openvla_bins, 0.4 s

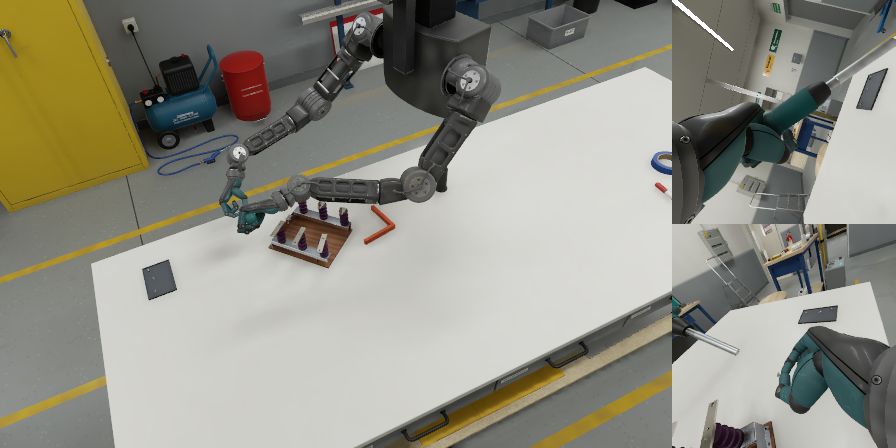R -326 -27 1757, 54 84 -4, -83 53 -20, 0, tips 18 39 105, 19 52 108, 6 44 66, -10 42 59. L -274 40 1511, -34 94 -2, 91 33 26, 0, tips 36 -63 103, 20 -36 70, 5 -34 70, -9 -32 64. Base. Camera 1340, -8 -69 -71

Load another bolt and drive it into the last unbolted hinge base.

128 128 128 128 128 128 0 128 128 128 128 128 128 128 128 128 128 128 128 126 127 139 129 128 130 0 128 128 128 128 128 128 128 128 128 128 128 128 128 128 128
